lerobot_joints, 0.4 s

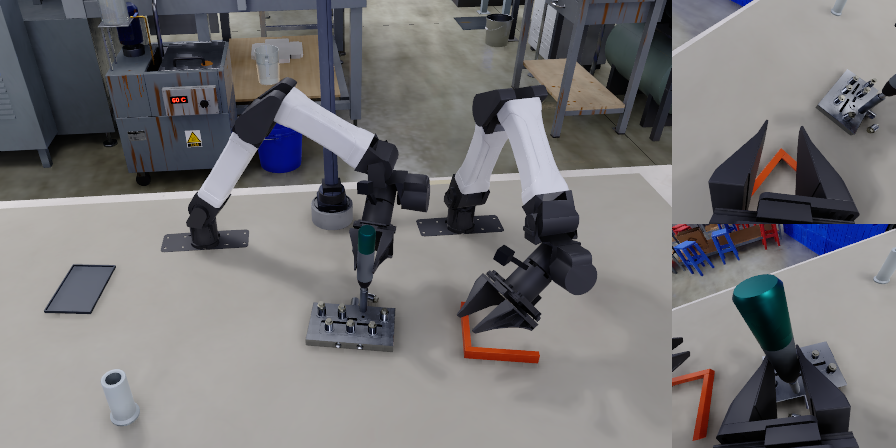R joints 70 33 85 60 149 -97, 364 34 147, 82 -28 -51, -29 -95 5, 31. L joints -8 20 107 36 42 111, 481 201 110, 29 -71 -64, -93 -37 -1, 40. Camera 1211 -80 847, -81 6 -58, 8 100 -1
{"right_j1.pos": 69.6, "right_j2.pos": 32.6, "right_j3.pos": 84.5, "right_j4.pos": 59.9, "right_j5.pos": 149.4, "right_j6.pos": -96.6, "right_grip.pos": 41, "left_j1.pos": -7.8, "left_j2.pos": 20.1, "left_j3.pos": 106.6, "left_j4.pos": 36.5, "left_j5.pos": 41.7, "left_j6.pos": 111.0, "left_grip.pos": 54}

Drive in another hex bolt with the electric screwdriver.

{"right_j1.pos": 69.6, "right_j2.pos": 32.5, "right_j3.pos": 84.4, "right_j4.pos": 59.7, "right_j5.pos": 151.1, "right_j6.pos": -96.6, "right_grip.pos": 27, "left_j1.pos": -7.8, "left_j2.pos": 20.1, "left_j3.pos": 106.6, "left_j4.pos": 36.5, "left_j5.pos": 41.7, "left_j6.pos": 111.0, "left_grip.pos": 54}
